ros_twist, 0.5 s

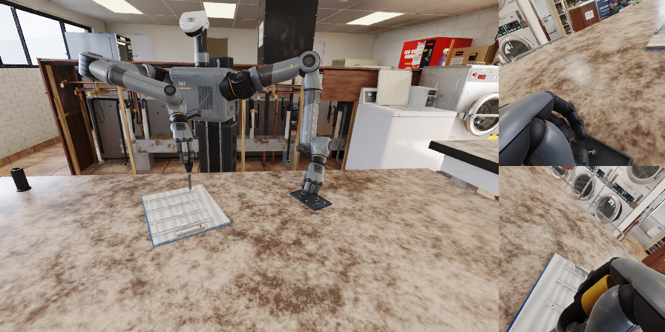R 388 83 926, 1 3 -100, 82 57 3, 27, tips 17 27 123, 26 70 125, 6 70 124, -14 42 56. L 288 538 782, 7 -28 -96, -98 -17 -2, 1, tips 17 -34 107, 25 -59 109, 6 -44 75, -13 -40 66. Base. Camera 1150 526 1245, -90 -23 -38, -26 97 2

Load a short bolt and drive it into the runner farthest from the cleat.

right_twist: {linear: {x: 0.000, y: 0.000, z: 0.000}, angular: {x: 0.00, y: 0.00, z: 0.00}}
right_gripper: {position: 0.011}
right_thumb: {thumb_x: 0.000, thumb_y: 0.000, thumb_z: 0.000}
right_index: {index_x: 0.000, index_y: 0.000, index_z: -0.002}
right_middle: {middle_x: 0.000, middle_y: 0.000, middle_z: 0.000}
right_ring: {ring_x: 0.000, ring_y: 0.000, ring_z: 0.000}
left_twist: {linear: {x: 0.000, y: 0.000, z: 0.000}, angular: {x: 0.00, y: 0.00, z: 0.00}}
left_gripper: {position: 0.001}
left_thumb: {thumb_x: 0.000, thumb_y: 0.000, thumb_z: 0.000}
left_index: {index_x: 0.000, index_y: 0.000, index_z: 0.000}
left_middle: {middle_x: 0.000, middle_y: 0.000, middle_z: 0.000}
left_ring: {ring_x: 0.000, ring_y: 0.000, ring_z: 0.000}
cmd_vel: {linear: {x: 0.000, y: 0.000}, angular: {z: 0.000}}
